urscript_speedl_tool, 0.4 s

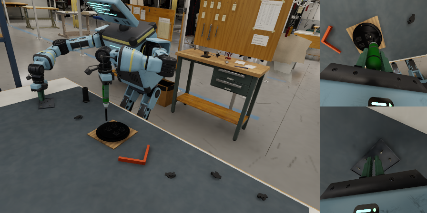R -754 673 1245, -1 100 1, 11 0 99, 9. L -246 462 969, 0 100 1, -42 -1 91, 33. Base. Camera 1466, 4 47 88, 100 -10 0

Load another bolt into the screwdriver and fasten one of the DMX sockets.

speedl(in_tool([0.001, -0.001, 0.038, 0.00, 0.00, 0.04]), a=5) # right
rq_move(233) # right
speedl(in_tool([0.039, 0.171, -0.072, 0.00, 0.00, 0.05]), a=5) # left
rq_move(255) # left
set_base([0.000, 0.000, 0.000])
